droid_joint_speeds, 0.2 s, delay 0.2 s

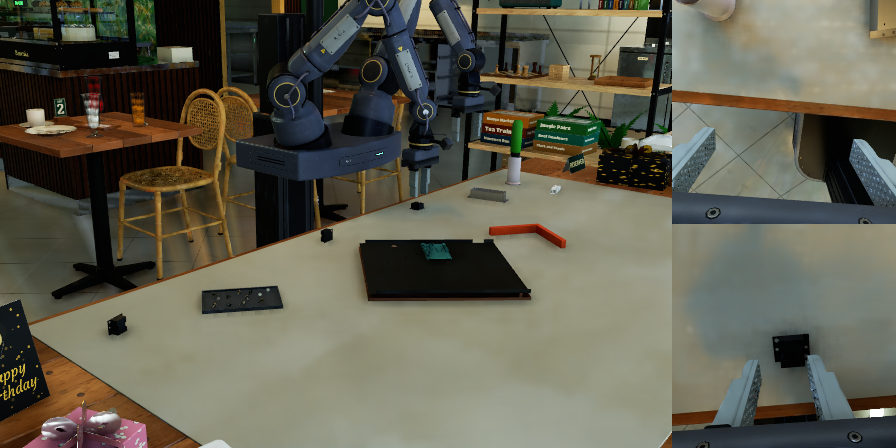R joints -42 58 -15 111 -12 24 45, 364 4 48, 0 -1 -100, -1 -100 1, 38. L joints 7 10 -17 130 -27 35 -2, 301 332 152, 0 -1 -100, 1 -100 1, 110. Torso joints 531. Base. Camera 1452 -1551 546, -64 71 -30, 74 67 1

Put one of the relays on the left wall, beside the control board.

[0.01, 0.01, 0.00, 0.00, 0.00, -0.01, 0.00, 0.66, 0.00, 0.00, 0.00, 0.00, 0.00, 0.00, 0.00, 0.00, 0.000, 0.000, 0.000, 0.00]
